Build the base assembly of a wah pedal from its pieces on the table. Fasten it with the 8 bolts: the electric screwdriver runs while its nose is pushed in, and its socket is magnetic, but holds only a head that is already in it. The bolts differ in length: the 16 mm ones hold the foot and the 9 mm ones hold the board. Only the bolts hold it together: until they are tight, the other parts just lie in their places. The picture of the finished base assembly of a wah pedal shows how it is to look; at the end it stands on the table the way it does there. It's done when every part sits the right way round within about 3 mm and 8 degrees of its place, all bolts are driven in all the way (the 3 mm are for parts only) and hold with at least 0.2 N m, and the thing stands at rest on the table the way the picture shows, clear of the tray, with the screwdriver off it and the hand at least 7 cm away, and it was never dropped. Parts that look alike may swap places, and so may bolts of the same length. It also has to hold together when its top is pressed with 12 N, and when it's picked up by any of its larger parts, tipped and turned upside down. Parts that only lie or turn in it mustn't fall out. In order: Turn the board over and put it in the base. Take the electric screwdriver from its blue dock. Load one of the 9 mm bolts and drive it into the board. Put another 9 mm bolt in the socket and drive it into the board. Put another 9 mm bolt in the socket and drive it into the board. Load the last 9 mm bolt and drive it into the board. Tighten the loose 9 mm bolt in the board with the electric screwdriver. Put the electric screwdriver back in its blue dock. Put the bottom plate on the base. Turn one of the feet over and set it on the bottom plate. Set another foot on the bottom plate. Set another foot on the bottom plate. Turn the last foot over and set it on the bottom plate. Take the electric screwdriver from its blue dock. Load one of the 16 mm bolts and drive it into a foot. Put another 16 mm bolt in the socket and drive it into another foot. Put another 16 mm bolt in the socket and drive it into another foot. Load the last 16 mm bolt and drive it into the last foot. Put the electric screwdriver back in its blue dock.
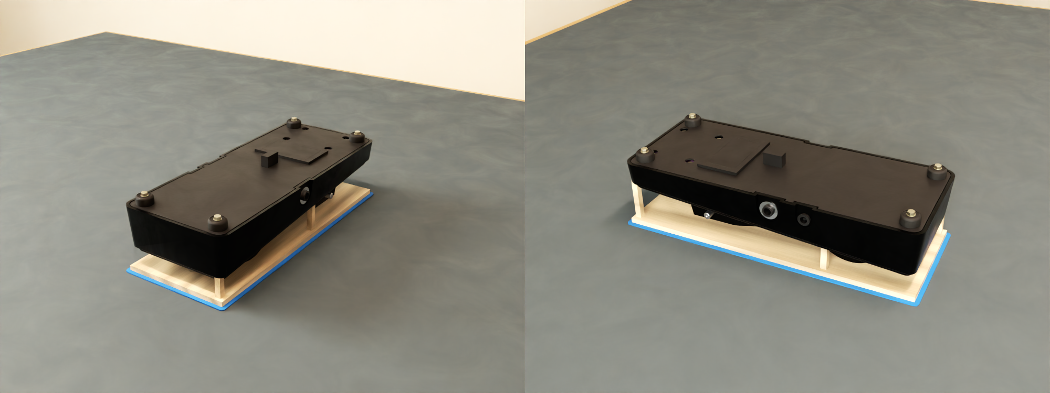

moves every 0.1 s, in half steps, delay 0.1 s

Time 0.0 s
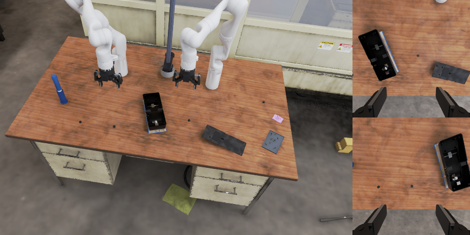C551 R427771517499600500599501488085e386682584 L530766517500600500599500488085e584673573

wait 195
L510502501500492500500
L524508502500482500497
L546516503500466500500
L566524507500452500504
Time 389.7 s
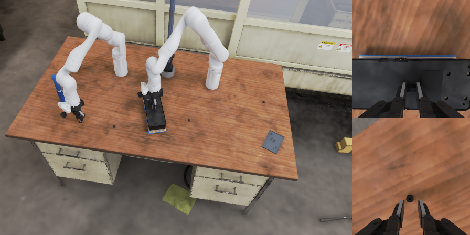C551 R372835509500600500420500560026e405698552 L485824532498600498477501597017e536689562

L506502502
L506502500502500498500
L506502500502500496500
L506502500502500494500
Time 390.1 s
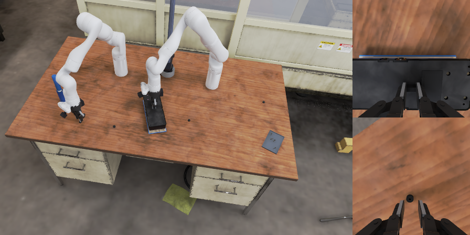C551 R372835509500600499420500560026e405698552 L485824532498600498477501597017e536689562

hold
L504502500
hold
L502502500
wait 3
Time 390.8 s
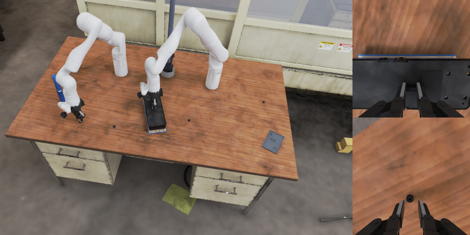C551 R372835509500600499420500560026e405698552 L485824532499600499477501597017e535690561

hold
Le509504481
hold
hold
hold
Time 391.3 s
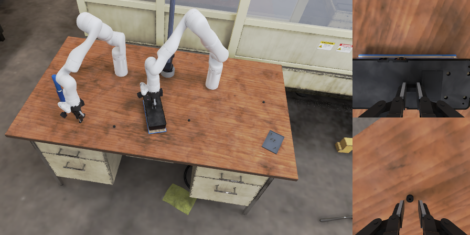C551 R372835509500600499420500560026e405698552 L485824532500600499477501597017e536690559

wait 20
L502504500500500500515
L502504500500500500513
hold
hold
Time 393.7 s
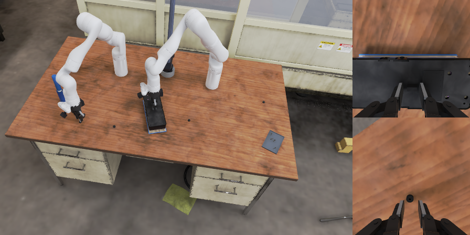C551 R372835509500600499420500560026e405698552 L485824532500600499477501597032e536690559

hold
hold
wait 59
R504510500
R506522498
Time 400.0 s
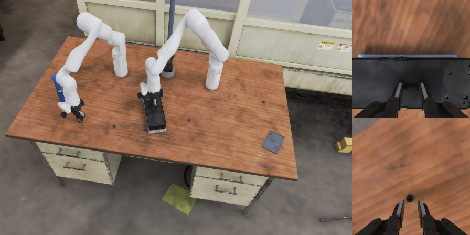C551 R372835509500600499420500560026e405698552 L485824532500600499477501597030e536691559

R506526500
R500518500
R498510500
hold
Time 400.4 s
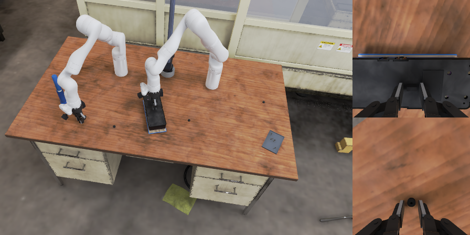C551 R373840509500600500420500560026e405701549 L485824532500600499477501597030e536691559

hold
R500498500500500500484
hold
hold
hold
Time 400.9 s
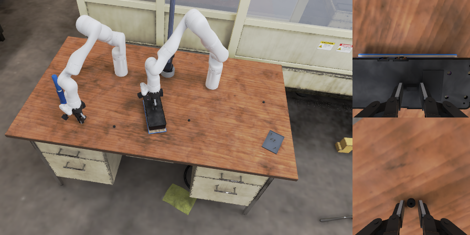C551 R373840509500600500420500560015e405700549 L485824532500600499477501597030e536691559

hold
hold
R500502500500500500495
R500502500500500500504
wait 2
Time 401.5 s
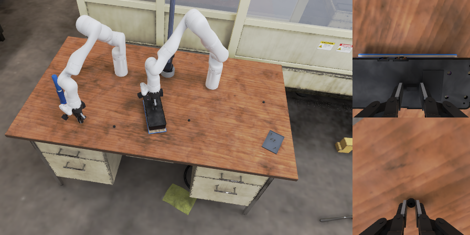C551 R373840509500600500420500560015e405701549 L485824532500600499477501597030e536691559

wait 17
R500500500
hold
R500500500
R500492500 L498494500
R502476500 L500478500500496502500
R512456497498498496500 L500464494500488506500
R534442494499496490500 L503460486501476510500
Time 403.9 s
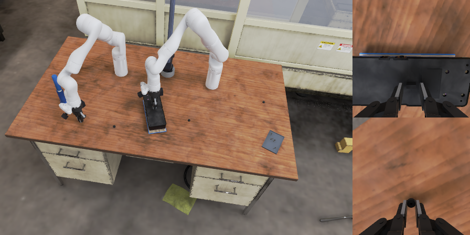C551 R374836509501600499420501560015e405698552 L485820532498600499474500597030e539688560

R559440492497492482500 L507470480505462516500
R581450490496488474500 L510480475508450523500
R595462489494488470500 L514488471510444525500
R603470489494486468500e485490517 L514492471514442525500
